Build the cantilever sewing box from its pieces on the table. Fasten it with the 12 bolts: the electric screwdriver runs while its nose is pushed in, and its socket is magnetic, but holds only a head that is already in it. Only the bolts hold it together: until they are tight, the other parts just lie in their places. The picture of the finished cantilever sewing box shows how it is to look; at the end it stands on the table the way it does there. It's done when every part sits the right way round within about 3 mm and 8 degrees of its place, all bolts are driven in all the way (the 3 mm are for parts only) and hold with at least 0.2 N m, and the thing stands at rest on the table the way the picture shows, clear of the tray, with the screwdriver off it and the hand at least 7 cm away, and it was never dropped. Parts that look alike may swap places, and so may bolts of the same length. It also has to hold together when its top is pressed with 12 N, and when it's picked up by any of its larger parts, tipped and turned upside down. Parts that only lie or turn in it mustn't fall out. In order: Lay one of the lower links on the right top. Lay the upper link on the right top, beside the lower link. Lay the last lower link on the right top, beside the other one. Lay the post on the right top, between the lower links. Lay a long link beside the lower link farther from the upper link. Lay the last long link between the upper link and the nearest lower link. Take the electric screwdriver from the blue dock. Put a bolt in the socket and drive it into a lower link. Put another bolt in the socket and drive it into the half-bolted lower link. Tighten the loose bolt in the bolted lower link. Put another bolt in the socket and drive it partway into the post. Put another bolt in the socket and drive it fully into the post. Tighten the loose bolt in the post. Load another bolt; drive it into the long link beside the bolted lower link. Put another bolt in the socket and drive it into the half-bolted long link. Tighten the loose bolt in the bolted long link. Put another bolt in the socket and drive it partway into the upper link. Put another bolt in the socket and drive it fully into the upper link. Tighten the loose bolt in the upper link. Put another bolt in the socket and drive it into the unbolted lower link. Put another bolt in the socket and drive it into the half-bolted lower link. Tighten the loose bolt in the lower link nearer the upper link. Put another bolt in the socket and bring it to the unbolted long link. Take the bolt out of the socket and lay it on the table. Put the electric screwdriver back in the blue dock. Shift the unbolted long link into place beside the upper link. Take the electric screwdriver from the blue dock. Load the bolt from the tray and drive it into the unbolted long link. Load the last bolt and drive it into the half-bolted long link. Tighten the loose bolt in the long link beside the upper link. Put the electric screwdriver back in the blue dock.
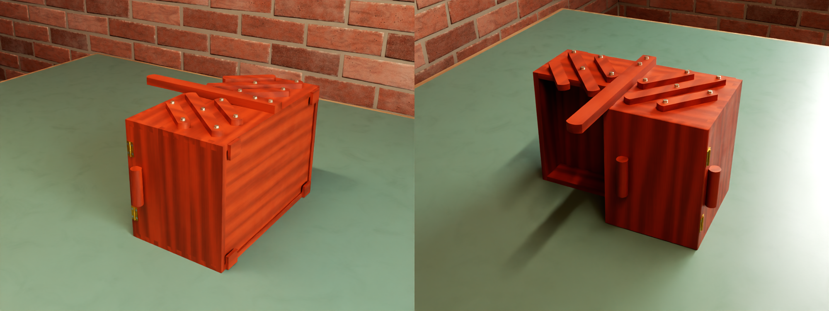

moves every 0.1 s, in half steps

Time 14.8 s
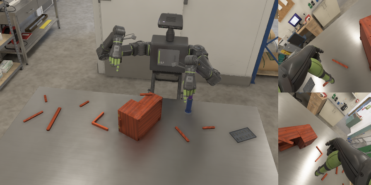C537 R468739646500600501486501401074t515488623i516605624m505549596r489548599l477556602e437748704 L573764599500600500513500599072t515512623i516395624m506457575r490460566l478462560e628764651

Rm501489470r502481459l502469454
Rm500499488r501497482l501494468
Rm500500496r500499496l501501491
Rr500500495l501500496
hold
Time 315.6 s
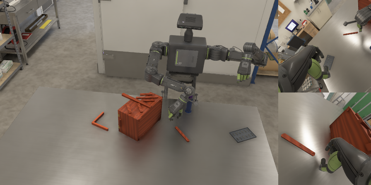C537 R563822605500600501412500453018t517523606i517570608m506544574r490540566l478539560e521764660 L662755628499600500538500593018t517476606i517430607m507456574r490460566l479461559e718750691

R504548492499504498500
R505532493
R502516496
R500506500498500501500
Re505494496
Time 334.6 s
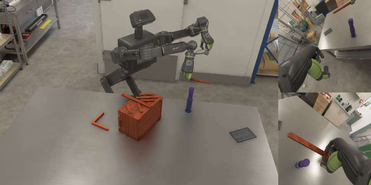C537 R584760638500600501475500403005t517533606i518561607m506545563r490543556l478542551e514724660 L626755728500600499457500590018t517476606i517430607m507456574r490460566l479461559e618751812

hold
hold
hold
hold
hold
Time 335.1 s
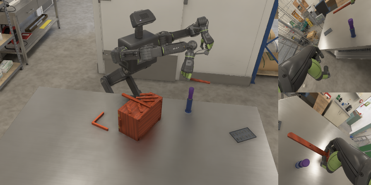C537 R583760638500600501475501403005t517533606i518561607m506545563r490543556l478542551e513724660 L626754728500600499457500590018t517476606i517430607m507456574r490460566l479461559e618751811

hold
hold
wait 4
R494498499
R486498493500492500500
R473500483500484500500
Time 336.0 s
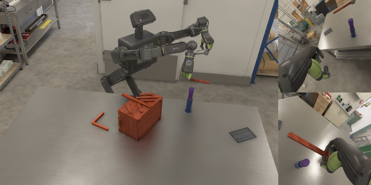C537 R583760638500600501477500403005t517533606i518561607m506545563r490543556l478542551e512724659 L626755729500600499457500590018t517476606i517430607m507456574r490460566l479461559e618751811

R456502469500472500500
R443506459500462500500
R428508451499454498500
R421508446500448497500e378510434
R417508444502444499500
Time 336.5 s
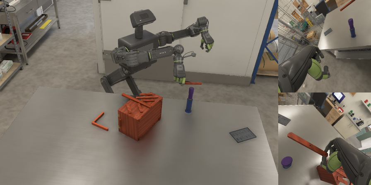C537 R567762626500600500514500401004t517533606i518561607m506545563r490543556l478542551e487725642 L626755728500600499457500590018t517476606i517430607m507456574r490460566l479461559e618751811

R417510444500444500500
R419510443500444500500
R418508441500444500500
R418508441500444500500e390538490
R416510442498442501500
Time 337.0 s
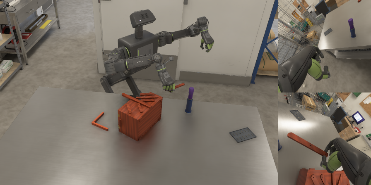C537 R545765611500600500562500422004t517533606i518561607m506545563r490543556l478542551e455735634 L626755728500600499457500590018t517476606i517430607m507456574r490460566l479461559e618751812

R417510444498444501500
R419510443500444500500
R419510443500444500500
R418510441499442498500
R418510441497442500500e475518505
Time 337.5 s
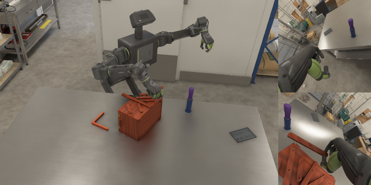C537 R526768597500600499591499458004t517533606i518561607m506545563r490543556l478542551e437745635 L626754728500600499457500590018t517476606i517430607m507456574r490460566l479461559e618751811

R419510443498444501500
R419508445498442501500
R423510447498444501500
R431518451498450501500
R444526461498460501500
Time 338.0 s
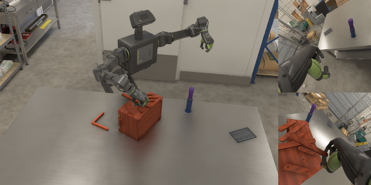C537 R504772581501600499600499509004t517533606i518561607m506545563r490543556l478542551e441747634 L626754728500600499457500590018t517476606i517430607m507456574r490460566l479461559e618752811

R467530478498476501500
R488528495498490501500e503504497
R497522503
R500514503498500501500
R498508501
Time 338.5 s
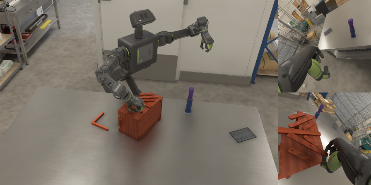C537 R498779577501600498597500524004t517533606i518561607m506545563r490543556l478542551e443749633 L626754728500600499457500590018t517476606i517430607m507456574r490460566l479461559e618751812

hold
hold
R500498503
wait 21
Rt501505498
hold
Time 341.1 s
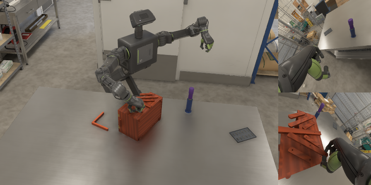C537 R498780577500600498597500524004t517533606i518561607m506545563r490543556l478542551e443749633 L626754728500600500457500590018t517476606i517430607m507456574r490460566l479461559e618751812

hold
hold
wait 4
R498500501
hold
R500504500503502500500
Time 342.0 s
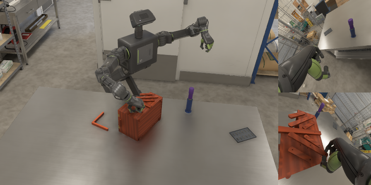C537 R498780577500600498597500524004t517533606i518561607m506545563r490543556l478542551e443749633 L626754728500600500457500590018t517476606i517430607m507456574r490460566l479461559e618751812

R500506500
R500508500504502502500
R498508501504502502500
R500508503503502500500
R501508502503502500500
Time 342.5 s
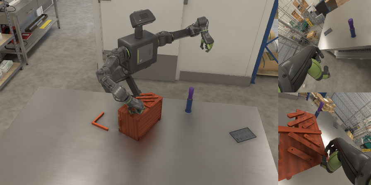C537 R498783577500600501598500522004t517533606i518561607m506545563r490543556l478542551e444750633 L626754728500600500457500590018t517476606i517430607m507456574r490460566l479461559e618751812

R500508500503502500500
R500508503503502500500
R500508503
R498508501
R498508501
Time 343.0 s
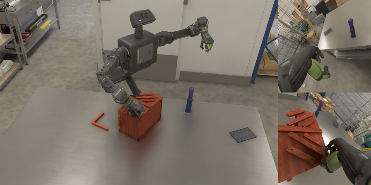C537 R498786577499600503598500521004t517533606i518561607m506545563r490543556l478542551e445751633 L626754728500600500457500590018t517476606i517430607m507456574r490460566l479461559e618751812

R498508501
R500506503
R500504503
R498502501
R498502501
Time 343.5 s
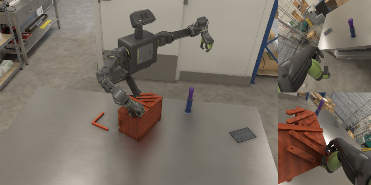C537 R498788577500600503598500521004t518533606i518561607m506545563r490543556l478542551e444752633 L626754728500600499457500590018t517476606i517430607m507456574r490460566l479461559e618751812

R498502501
R498498501
hold
hold
hold
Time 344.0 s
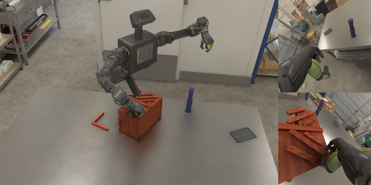C537 R498788577499600503598500521004t518533606i518561607m506545563r490543556l478542551e444752633 L626755728500600500457500590018t517476606i517430607m507456574r490460566l479461559e618751812

hold
hold
hold
hold
hold
hold
hold
hold
hold
Rt500505498
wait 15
Rt499506497
hold
hold
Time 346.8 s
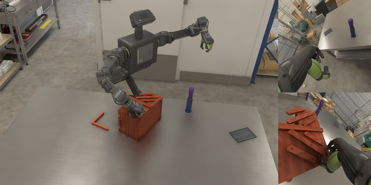C537 R498788577499600503598500521004t517533606i518561607m506545563r490543556l478542551e444752633 L626754728500600500457500590018t517476606i517430607m507456574r490460566l479461559e618751812

hold
R498498501500496500500
R500498500500492500500
R500498500500490500500t500505498
R500498503500490500500
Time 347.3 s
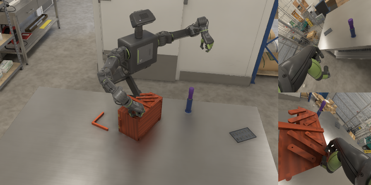C537 R498788577499600503597500525004t517533606i518561607m506545563r490543556l478542551e447752632 L626754728500600499457500590018t517476606i517430607m507456574r490460566l479461559e618751812

R500498503500492500500
hold
R498498501500496500500
R498498501500496500500
hold
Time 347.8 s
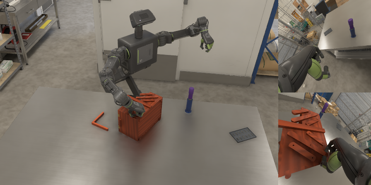C537 R498788577499600503595500530004t517533606i518561607m506545563r490543556l478542551e449752632 L626754728500600500457500590018t517476606i517430607m507456574r490460566l479461559e618751812

R498498501500504500500
R498498501500506500500
R498498501500506500500
R498498501500502500500
R498498501500498500500i501495498
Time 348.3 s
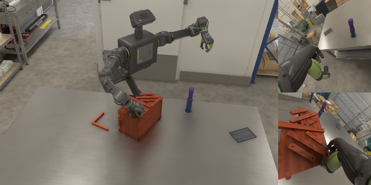C537 R498788577499600504596500527004t517533606i518561607m506545563r490543556l478542551e447752632 L626754728500600499457500590018t517476606i517430607m507456574r490460566l479461559e618751812

R498498501500496500500t500502499i500498499
Rt500499500i500501500
Rt500497500i500503500
Rt500496501
hold
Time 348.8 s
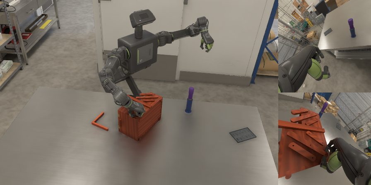C537 R498788577499600504596500529008t517531606i518563607m506545563r490543556l478542551e448752632 L626754728500600500457500590018t517476606i517430607m507456574r490460566l479461559e618751812

R500498503t500497500i499503500m500500501r500500501l500500501
Rt500496500i499503500m500499505r500500503l500499501
Ri499503500m500498507r500499504l500498505
Rm500498508r500498507l500499503
Rm500500506l501498504
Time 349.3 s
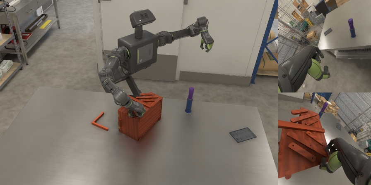C537 R498788577499600504596500529014t517526606i517567607m506543570r490542560l478540555e448752632 L626754728500600500457500590018t517476606i517430607m507456574r490460566l479461559e618751812

Rm500501504r499500503l501498503
Rr500500502
Rr500500502l500500502
Rm500500501
Rr500499501
Rl500501501
hold
Rl500500501
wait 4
Rt501500500
hold
hold
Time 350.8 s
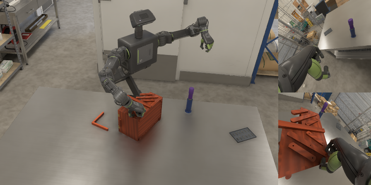C537 R498788577499600504596500529014t517526606i517567607m506543574r490540566l479539560e448752632 L626754728500600500457500590018t517476606i517430607m507456574r490460566l479461559e618751812

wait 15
Rt500502500
Ri500498500m500500499l500500499
Rt500505499i501496499m500500497r500500497l501500497
Rt500505498i501495498
Rt500505498i501496498m500500497r500500497l501501497
Ri500497499m500500497r500500497l501500497
Rt500502500i500498500m500500497r500500497l500500498
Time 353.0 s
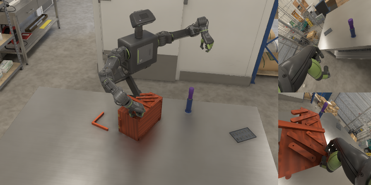C537 R498788577499600504596500529005t518532604i518562605m506544570r490540562l479539556e448752632 L626754728500600500457500590018t517476606i517430607m507456574r490460566l479461559e618751812

Rt500502500i500497500m500500497r500500497l500500498
Rt500503500m500500497r500500497l500500498
Rt501504499i501496499m500500497l500501498
Rm500500497r500501498l500501498
Ri501495499m500500497
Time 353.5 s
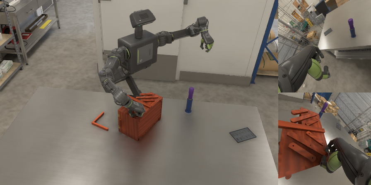C537 R498788577499600504596500529004t518533605i518562606m506544565r490540558l479540553e448752632 L626754728500600500457500590018t517476606i517430607m507456574r490460566l479461559e618751812

Rt500504499m500501498r500501499l500501499
Rr499501499l500501499
Rm500501499
Rr499501499l500501499
Rr500501499
Rr500502499
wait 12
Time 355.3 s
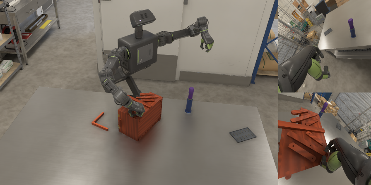C537 R498788577499600504596500529005t518533606i518561607m506545563r490543556l478542551e448752632 L626754728500600499457500590018t517476606i517430607m507456574r490460566l479461559e618751812

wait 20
R498500501500504500500
R498500501500512500500
R497500503500514500500
Rt501504499
R498500501
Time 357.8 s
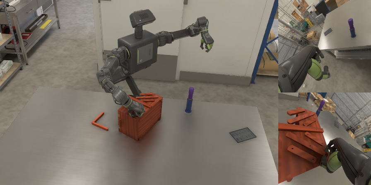C537 R498788577499600504598500522005t517533606i518561607m506545563r490543556l478542551e445752632 L626754728500600499457500590018t517476606i517430607m507456574r490460566l479461559e618751812

R498500501500498500500
hold
R498500501500500500500i501495498
R498500501500504500500
R498500501500506500500
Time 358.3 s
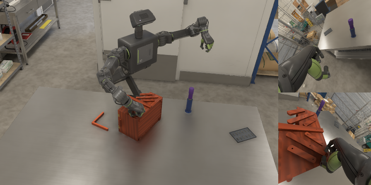C537 R498788577499600504598500521005t518533606i519561607m506545563r490543556l478542551e445753632 L626755728500600500457500590018t517476606i517430607m507456574r490460566l479461559e618751812

hold
R498500501500500500500
R498500501500498500500t500502499i500497498
Rt500501500i500499500
Rt500498500i500502500
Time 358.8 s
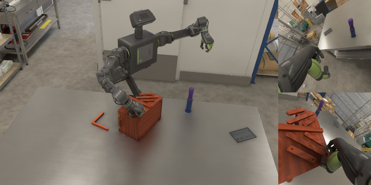C537 R498788577499600504598500521005t517533606i519561607m506545563r490543556l478542551e445753632 L626755728500600500457500590018t517476606i517430607m507456574r490460566l479461559e618751812

Rt500497500i500503500
hold
hold
Rt500496500i500504500
Rt500497500
